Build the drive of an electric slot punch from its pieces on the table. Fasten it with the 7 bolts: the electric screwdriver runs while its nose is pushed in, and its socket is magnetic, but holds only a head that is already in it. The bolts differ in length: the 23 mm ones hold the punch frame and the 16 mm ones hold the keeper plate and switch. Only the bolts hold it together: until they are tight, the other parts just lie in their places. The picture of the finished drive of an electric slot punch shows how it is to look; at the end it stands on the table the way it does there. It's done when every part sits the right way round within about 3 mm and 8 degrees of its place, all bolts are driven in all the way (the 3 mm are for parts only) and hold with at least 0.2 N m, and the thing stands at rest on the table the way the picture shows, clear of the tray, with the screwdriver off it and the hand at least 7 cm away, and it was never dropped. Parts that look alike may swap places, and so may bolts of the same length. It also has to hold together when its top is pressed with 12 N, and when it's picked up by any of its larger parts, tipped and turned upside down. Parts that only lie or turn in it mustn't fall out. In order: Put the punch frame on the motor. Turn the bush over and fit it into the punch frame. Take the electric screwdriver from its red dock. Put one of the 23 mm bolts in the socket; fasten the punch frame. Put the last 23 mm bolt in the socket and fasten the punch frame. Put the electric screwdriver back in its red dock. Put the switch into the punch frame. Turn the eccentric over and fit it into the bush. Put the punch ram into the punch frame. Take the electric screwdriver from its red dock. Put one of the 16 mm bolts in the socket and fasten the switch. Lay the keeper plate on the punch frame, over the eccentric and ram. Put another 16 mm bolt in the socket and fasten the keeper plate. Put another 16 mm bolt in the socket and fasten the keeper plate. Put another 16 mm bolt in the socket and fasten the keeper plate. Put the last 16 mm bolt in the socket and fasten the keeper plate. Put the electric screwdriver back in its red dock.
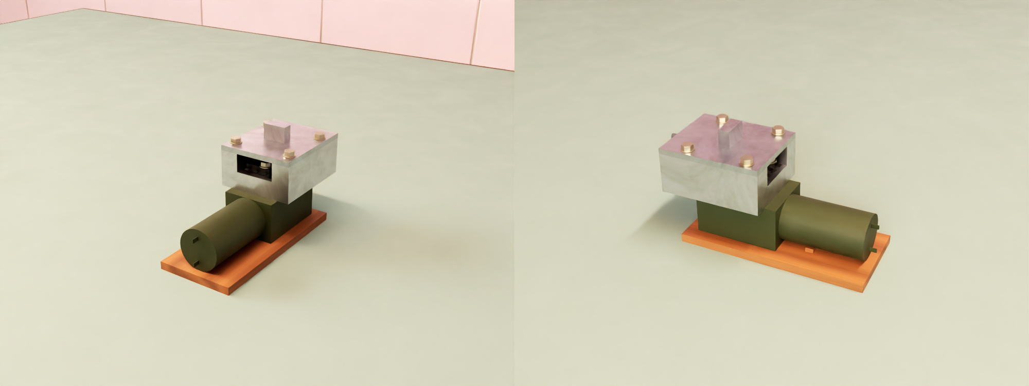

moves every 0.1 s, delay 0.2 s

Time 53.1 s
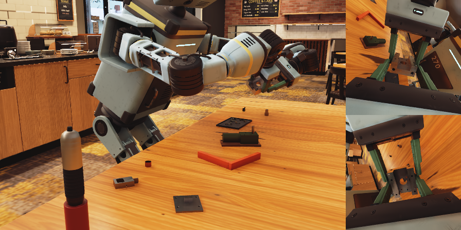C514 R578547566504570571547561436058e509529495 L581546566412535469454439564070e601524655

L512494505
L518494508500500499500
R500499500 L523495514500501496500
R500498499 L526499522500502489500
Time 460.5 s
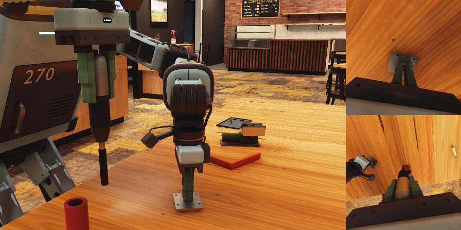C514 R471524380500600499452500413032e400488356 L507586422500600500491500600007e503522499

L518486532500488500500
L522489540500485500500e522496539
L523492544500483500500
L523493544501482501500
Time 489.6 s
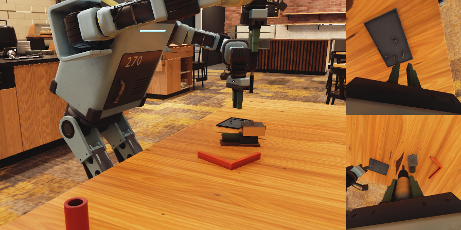C514 R566516541499600499504499400032e504479499 L567579604500600500460500592019e560514681

L497514498
L496519498
L496520497
L496518497
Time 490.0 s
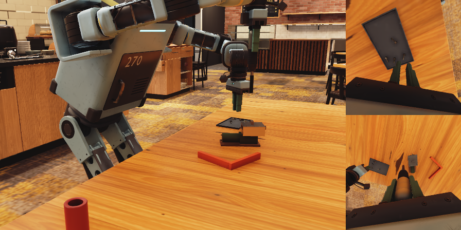C514 R566516541499600499504499400032e504479499 L566583604500600500461500592006e560517679

L498513499
L500508501
L501508501
L501506501500500501495
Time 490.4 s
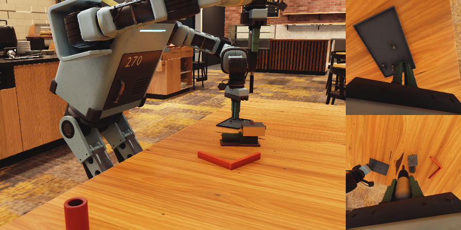C514 R566515541499600499504499400032e504478499 L565589603500600500461500592007e560519678

L501501500500500500494
hold
L500501501
hold
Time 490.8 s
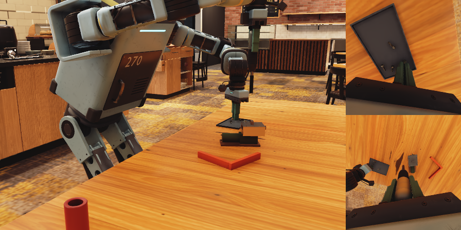C514 R566516541499600499504499400032e504479499 L565591603500600500461500592003e560520678

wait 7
L500498501
L500495501
L500488500
L500482498499499500500
L501479490494495501500
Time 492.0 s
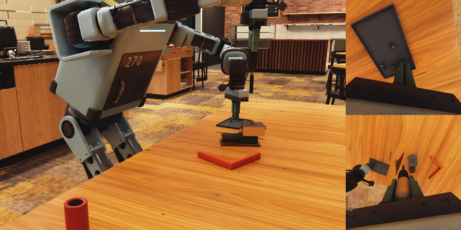C514 R566516541499600499504499400032e504479499 L565590603500600500461500592003e560519678

L501480480487490502500
L501485468480484503500e497496507
L501489458475480505500
L501489453472479508500
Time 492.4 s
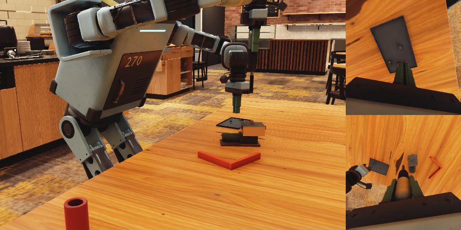C514 R566516541499600499504499400032e504479499 L565582598499600491453508588003e560517680

L500488451470479511500
L500486451470479513500
L501485452470481515500
L502485454470483517500
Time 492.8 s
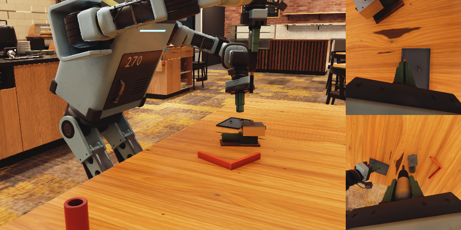C514 R566516541499600499504499400032e504479499 L565576576496585447424532556003e557521681

L503484454470484519500e497521490
L503484455471487521500
L501484458472490521500
L500486464476492519500
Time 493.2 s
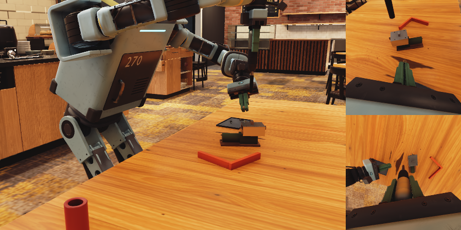C514 R566516541499600499504499400032e504479499 L566569555494552415405524521003e556531677

L500489472481494515500
L500493482488496510500
L500496491493498505500
L500498496
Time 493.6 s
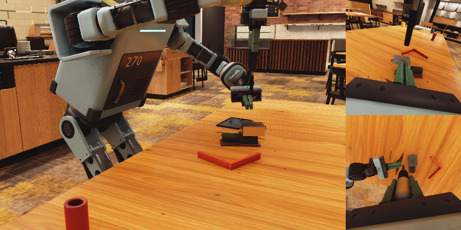C514 R566516541499600499504499400032e504479499 L566563541494521402400502507003e552544669

hold
L500500500500500500500
hold
hold
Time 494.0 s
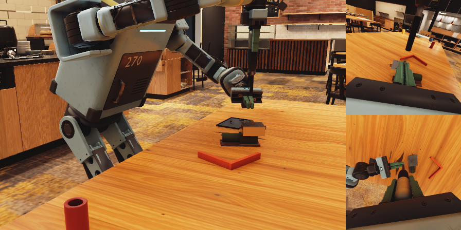C514 R566516541499600499504499400032e504479499 L566562539494517402400500506003e550546668

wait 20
R500501501
R501503501
R500507500
R499511500
R499515500
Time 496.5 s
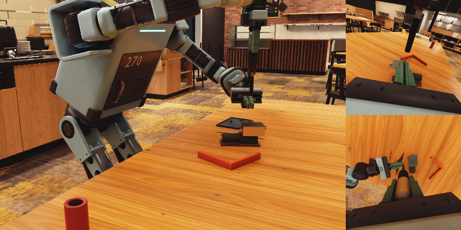C514 R566517541499600499504499400032e505480499 L566562539494517402400500506003e550546668

R499514500500498500500
R499509500500491500500
R499503501501483500500
R499501501500476500500
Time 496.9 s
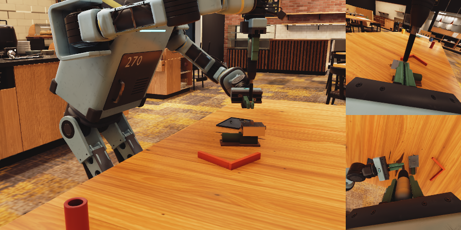C514 R566523541499600499507499400032e505483497 L566562539494517402400500506003e550546668

R499501501500472500500
R499501500500470500500e500500499
R500501499500468500500
R501501499500466500500
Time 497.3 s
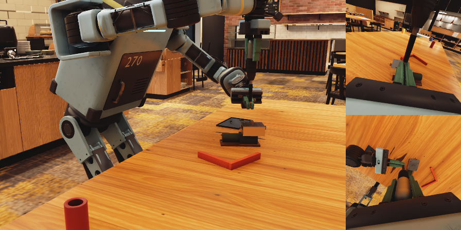C514 R565523541499600499549499413032e505484497 L566563539494518402400500506003e551546669

R501501500500467500500
R500502502500470500500e500500501
R500502502500475500500
R500502501500489500500
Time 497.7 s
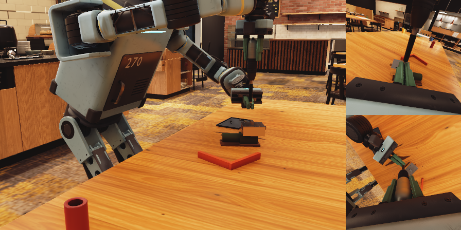C514 R566523541500600499581500442032e505484497 L566563539494518402400500506003e551546669

R499504500501506500500
R500502500501524500500
R500502501500537500500
R500502501500545500500e500498500
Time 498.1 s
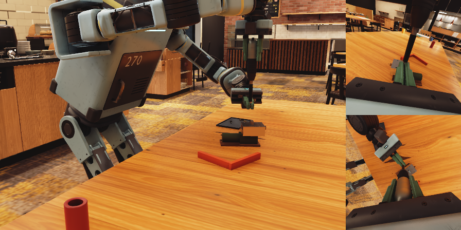C514 R566523541500600499581499442032e505484497 L566563539494518402400500506003e550546668

R500502501501548500500
R499502501501544500500
R499502501501536500500
R500503500501524501500
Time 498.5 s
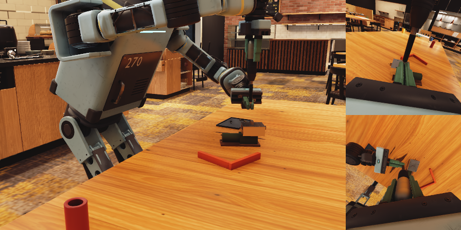C514 R566523541500600499535499406032e505484497 L566563540494518402400500506003e551546669

R500503500501514501500
hold
hold
hold
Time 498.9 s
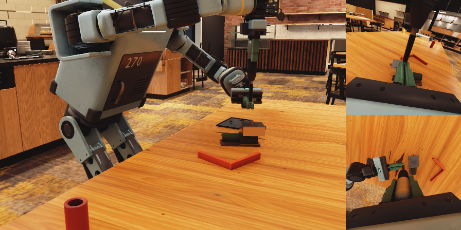C514 R566524541499600499505499400032e505484497 L566563539494518402400500506002e551546669

R500502501500501500500
Re499498500
hold
hold
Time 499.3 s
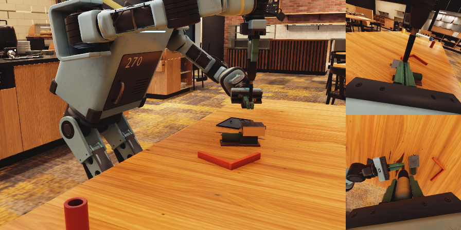C514 R566523541499600499505499400032e505483497 L566563539494518402400500506002e550546668

hold
hold
hold
hold
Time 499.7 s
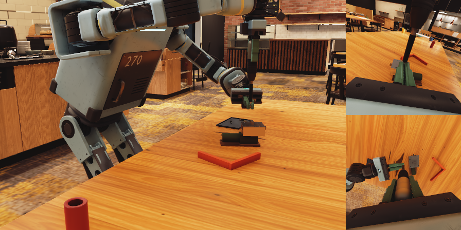C514 R566524541499600499505499400032e505483497 L566563539494518402400500506003e550546668

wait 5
R500501500
R500501501
R500500502501499500500
R500500503501495500500 L500498500
R500501503501487500500
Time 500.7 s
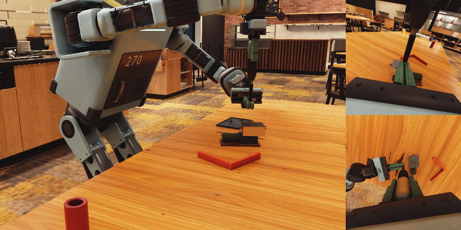C514 R566523541499600499505499400032e505483497 L566563539494518402400500506003e550546668

R499502502500479500500
R498502501500475500500
R497502500500473500500
R498502499501471501500e499501497
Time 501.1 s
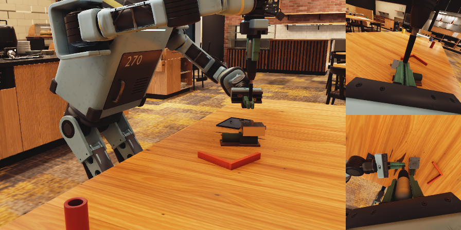C514 R566523542500600499529499404032e505483498 L566562539494517402400500506003e550546668

R499502499500470501500
R501502500500468500500
R501501501500467500500 L500497500
R500503501500470500500
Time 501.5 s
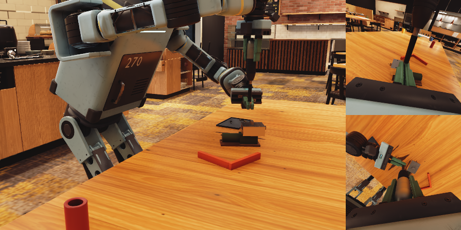C514 R565523542500600499568500426032e505484497 L566563539494518402400500506003e551546669

R500502500500480500500
R500503499500496500500e499499498
R500503499500513500500 Le497501499
R500502500500530500500
